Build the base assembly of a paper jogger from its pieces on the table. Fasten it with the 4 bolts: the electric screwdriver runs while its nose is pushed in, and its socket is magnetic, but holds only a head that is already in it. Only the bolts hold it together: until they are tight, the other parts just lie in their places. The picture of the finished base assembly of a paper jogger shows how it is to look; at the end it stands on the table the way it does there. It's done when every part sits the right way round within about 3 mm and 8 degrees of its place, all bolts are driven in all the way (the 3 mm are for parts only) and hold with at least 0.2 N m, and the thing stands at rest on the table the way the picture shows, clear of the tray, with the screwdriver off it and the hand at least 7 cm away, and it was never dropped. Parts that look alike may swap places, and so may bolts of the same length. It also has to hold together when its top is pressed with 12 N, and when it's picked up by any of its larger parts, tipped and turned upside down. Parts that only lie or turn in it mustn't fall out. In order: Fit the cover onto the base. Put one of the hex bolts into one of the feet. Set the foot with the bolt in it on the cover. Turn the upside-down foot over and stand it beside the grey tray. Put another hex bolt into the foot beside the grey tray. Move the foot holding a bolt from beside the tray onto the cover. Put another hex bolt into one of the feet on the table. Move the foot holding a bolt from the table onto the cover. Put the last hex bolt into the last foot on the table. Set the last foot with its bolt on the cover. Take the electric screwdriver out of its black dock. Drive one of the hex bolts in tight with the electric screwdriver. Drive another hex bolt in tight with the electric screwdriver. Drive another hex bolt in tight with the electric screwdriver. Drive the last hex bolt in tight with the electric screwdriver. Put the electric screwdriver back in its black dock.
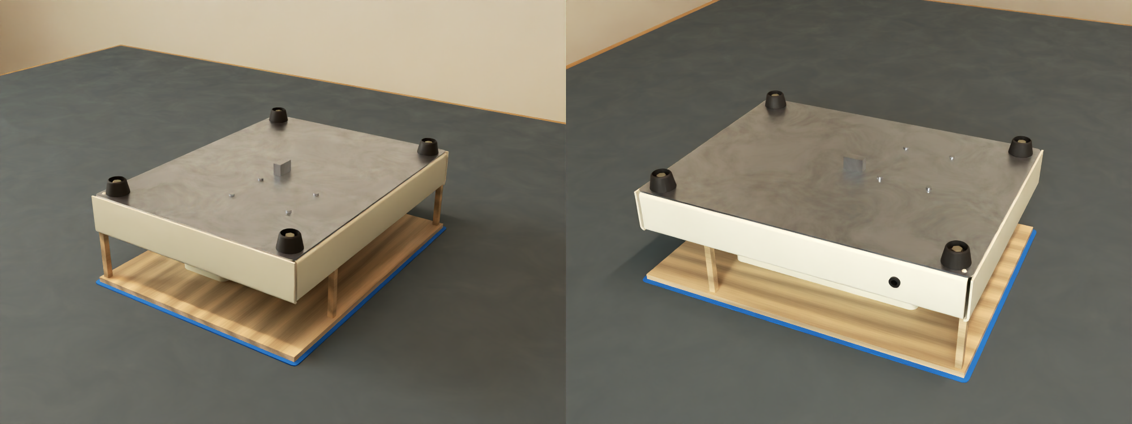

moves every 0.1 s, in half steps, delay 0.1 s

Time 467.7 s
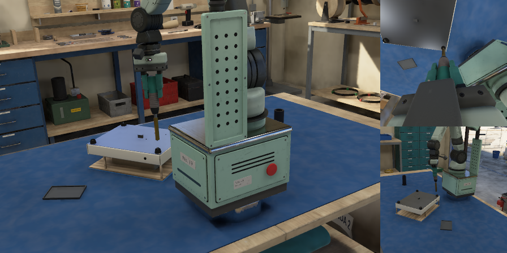C520 R467587559502600492600497491030e512470531

R487526534471500494500
R489526534473500494500
R492526529475500493500
R493520525479500495500
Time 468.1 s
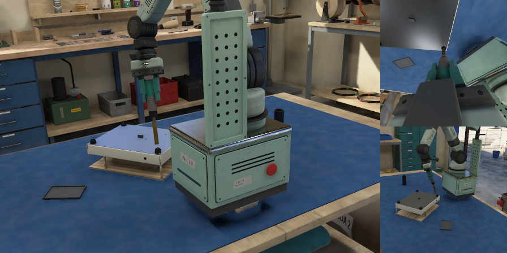C520 R464593567508595470599489492030e506478550

R497514519483500496500
R499508510490500497500
R500504500
R499500494
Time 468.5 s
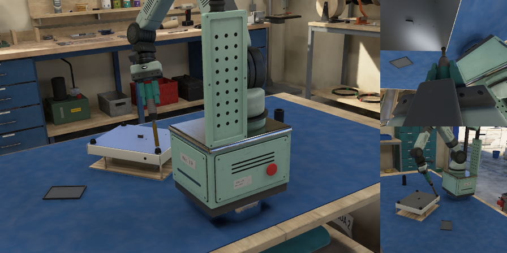C520 R463596570511591459599486493030e504485561

R499500494
R501500494
R501502494
R501502494
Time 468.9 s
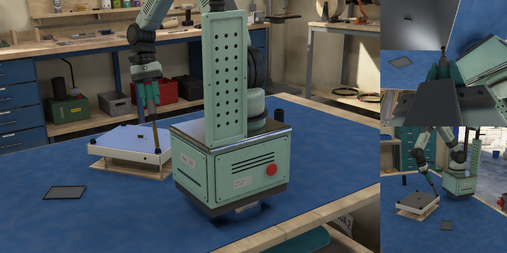C520 R463596569511591459599485494030e503485561

R501502494
hold
R499502496
R501500490506500501500
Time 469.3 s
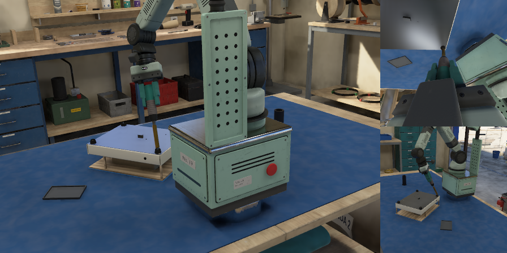C520 R463596568511591459599486493030e504484560

R503494479517500504500
R508490471525500507500
R509488464529500508500
R509490462531500508500
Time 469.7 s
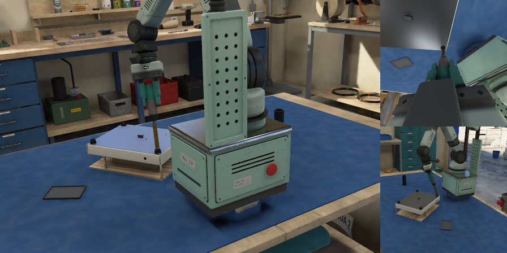C520 R464595563507596472599490492030e505479552

R509494462533500508500
R508500467529500508500
R506502471523500507500
R503502481515500504500
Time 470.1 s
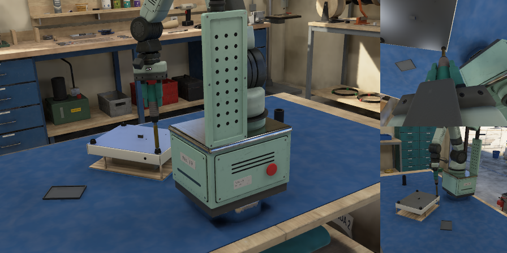C520 R466593557502600493600497490030e509471535

R501504492508500503500
R500506498
hold
R498504502
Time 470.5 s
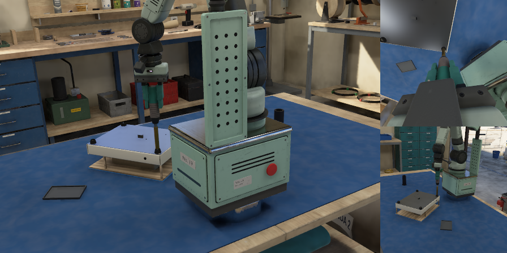C520 R467594554500600500600500490030e510470530

hold
R500504502
hold
hold
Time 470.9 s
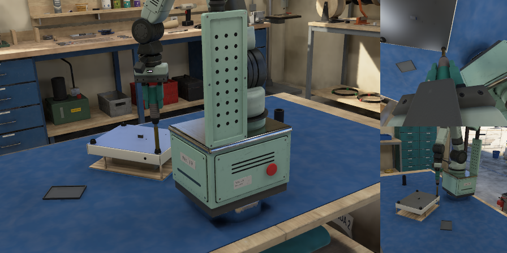C520 R467594554500600500600500490030e510470530

hold
hold
hold
hold
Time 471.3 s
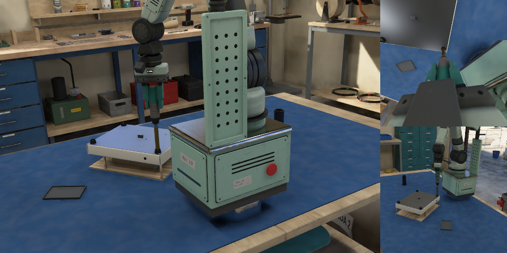C520 R467594554500600500600500490030e510470530

hold
hold
R498504502
R498506502
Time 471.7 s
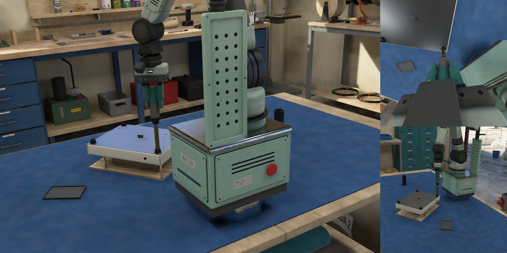C520 R467594554500600500600500490030e510470530

hold
hold
R498506502
hold
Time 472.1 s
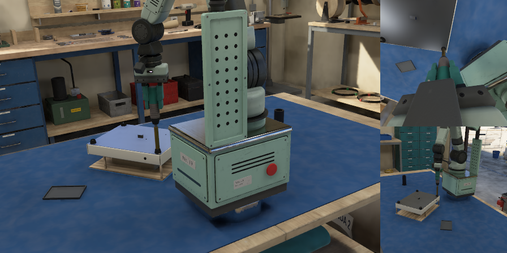C520 R467594554500600500600500491030e510470530

hold
hold
R498506502
hold
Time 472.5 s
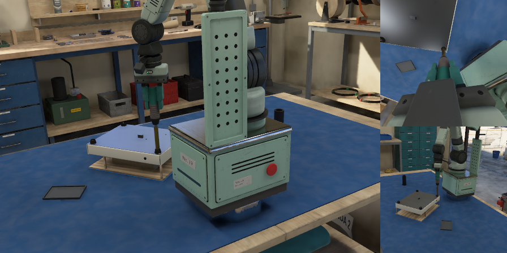C520 R467594554501600500600499491030e509470531

hold
hold
R501506504
hold
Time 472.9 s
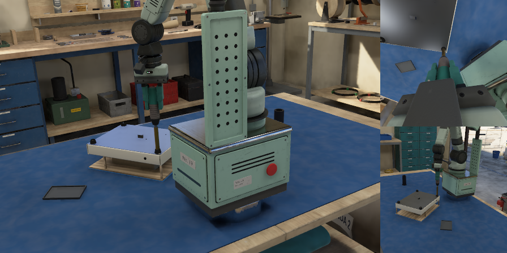C520 R467595554501600500600499491030e509471531

hold
hold
R498506502
R498506500
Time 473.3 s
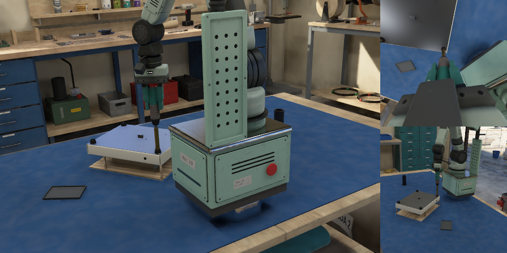C520 R467595554500600499600500491030e509471531

hold
hold
hold
R498506502
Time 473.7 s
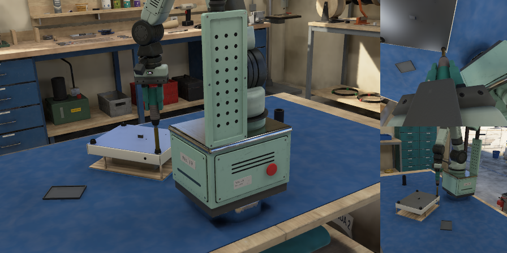C520 R467595554501600500600499491030e509471531

hold
hold
R498506502
hold
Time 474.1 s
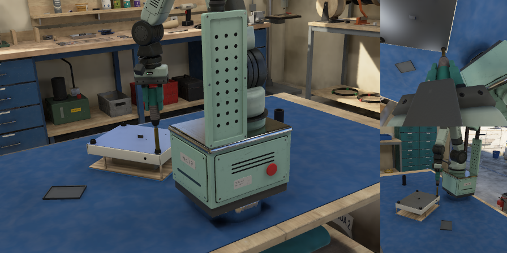C520 R467595554501600500600499491030e509471531

hold
R500506502
hold
hold
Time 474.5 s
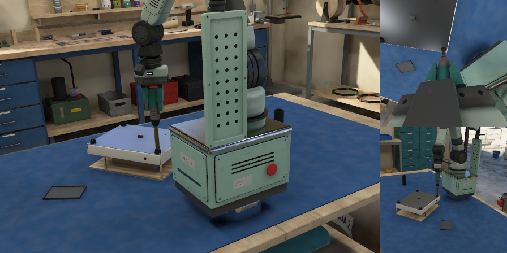C520 R467595554501600500600499491030e509471531

hold
R499506504
hold
R498506502
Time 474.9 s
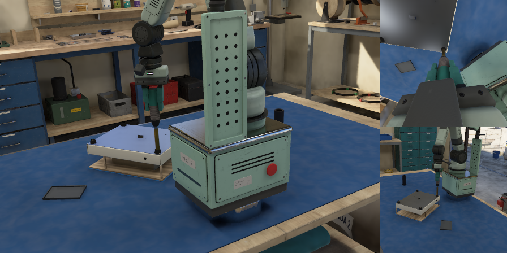C520 R467596554501600500600499491030e509471532

hold
hold
hold
hold
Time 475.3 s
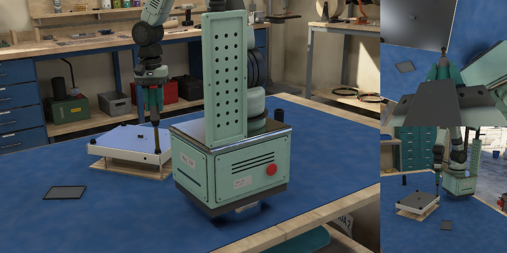C520 R467596554501600500600499491030e508471532

hold
R500506502
hold
hold
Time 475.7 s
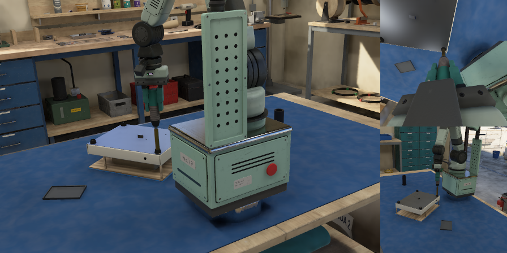C520 R467596554500600500600500491030e508471532

hold
R498506502
hold
hold
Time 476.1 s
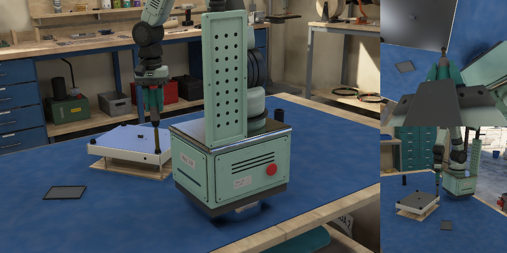C520 R467596554500600500600500491030e508471532

hold
hold
hold
hold
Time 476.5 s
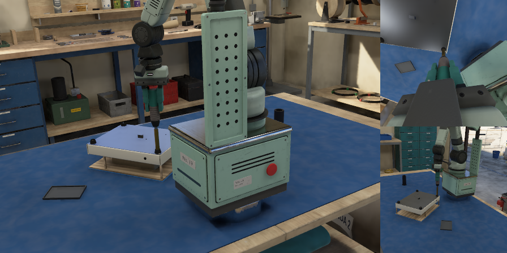C520 R467596554501600500600499491030e508471532

hold
hold
hold
hold
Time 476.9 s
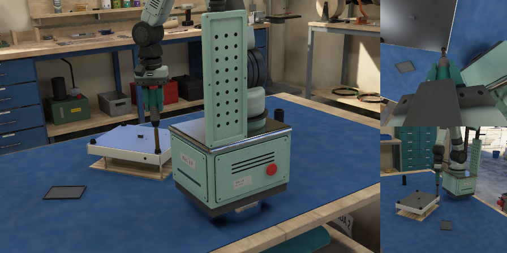C520 R467596554501600500600499491030e508471532

hold
hold
R498504502
R498482502
R499458508500502502500
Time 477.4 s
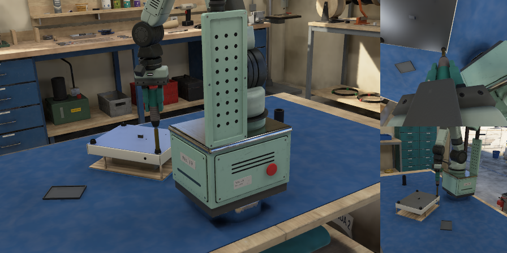C520 R467596554501600500600499491030e508471532

R511446535500506502500
R527446565500508500500
R542462585500510500500
R551478592500510500500
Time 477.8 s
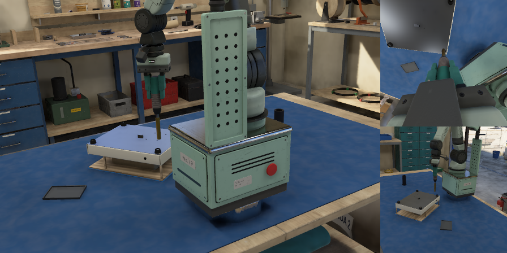C520 R468587559499600500599501488030e514469526

R552492600500512498500
R551500606500512498500
R548504596502510500500
R541504581502508500500
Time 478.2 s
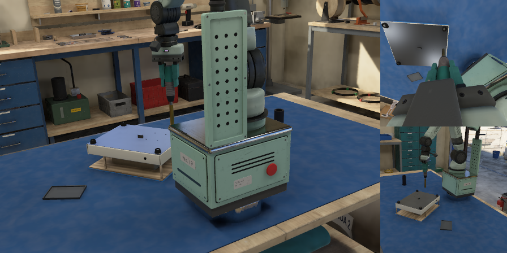C520 R480584582500600500598500479030e516470534

R533504566502508500500
R525502551500506500500
R514500530
R506498511
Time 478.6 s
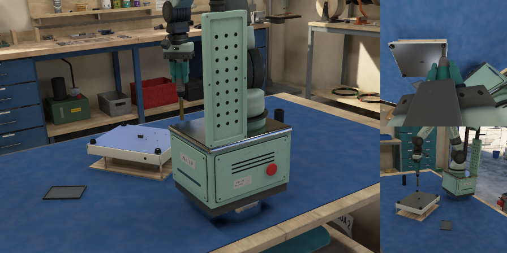C520 R487585596500600500597500474030e516473542

hold
hold
hold
hold
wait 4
